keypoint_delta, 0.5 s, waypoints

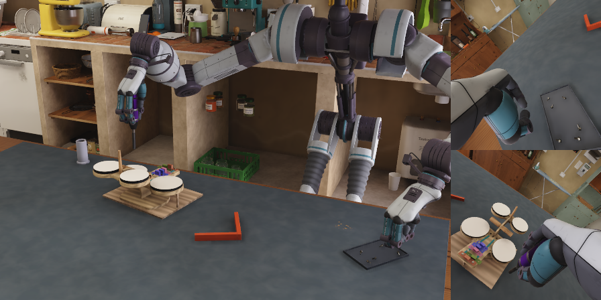R -309 552 1706, 0 100 2, -45 1 -89, 25, tips 23 36 153, 33 81 154, 9 82 153. L 444 717 1159, 0 100 0, 78 0 63, 0, tips 24 -44 134, 27 -72 136, 9 -54 93. Base. Camera 1547, 0 37 93, 100 0 0

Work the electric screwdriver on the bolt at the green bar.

R589510441486499491517499512t502527491i499489497m499488496 L501500500499500500499500500t500500500i500500500m500500500 B500500500
